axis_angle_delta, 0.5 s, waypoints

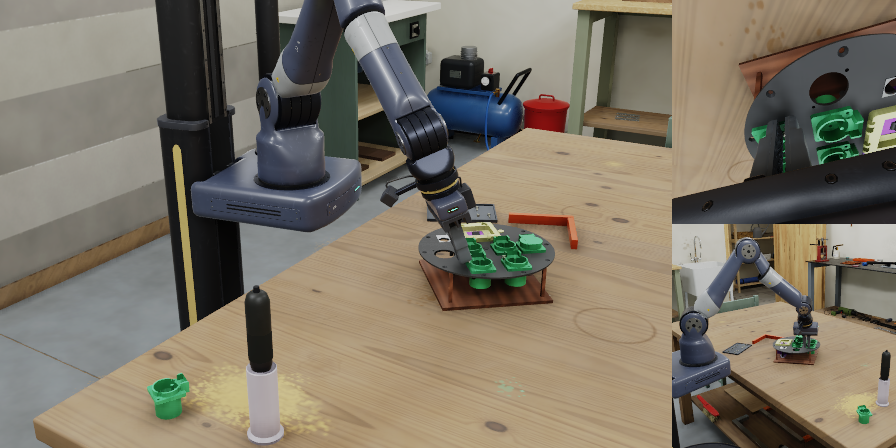R 503 -249 86, 29 15 -94, -51 86 -2, 6. Base. Camera 808 -1482 652, -37 85 -38, 92 39 -2

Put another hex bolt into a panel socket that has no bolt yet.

position: 0.0 0.0 0.0; rotation: 0.23 0.91 0.36 0.1; gripper: 1.0
base: 0.0 0.0 0.0
